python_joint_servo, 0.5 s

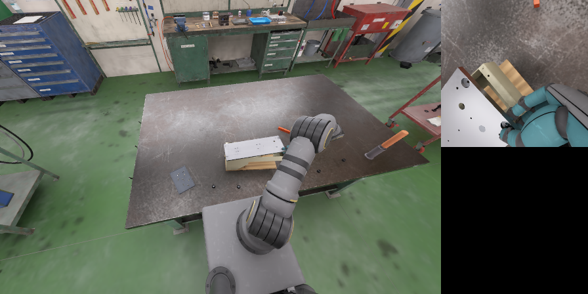R joints 38 52 -26 80 45 85 18, 377 -260 935, 16 94 -30, 5 -31 -95, 1, tips 14 35 103, 20 49 105, 3 48 105. Torso joints 588. Base. Camera 12 143 1551, 58 -12 -81, -20 -98 0
arm.servo_j([0.670, 0.905, -0.461, 1.391, 0.786, 1.481, 0.315])
arm.gripper.move(0.001)
arm.move_thumb(0.014, 0.035, 0.103)
arm.move_index(0.020, 0.049, 0.105)
arm.move_middle(0.003, 0.048, 0.105)
torso.move(0.588)
base.move(0.000, 0.000, 0.000)

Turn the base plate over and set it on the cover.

arm.servo_j([0.678, 0.897, -0.472, 1.409, 0.785, 1.464, 0.310])
arm.gripper.move(0.000)
arm.move_thumb(0.014, 0.043, 0.100)
arm.move_index(0.019, 0.041, 0.102)
arm.move_middle(0.003, 0.045, 0.103)
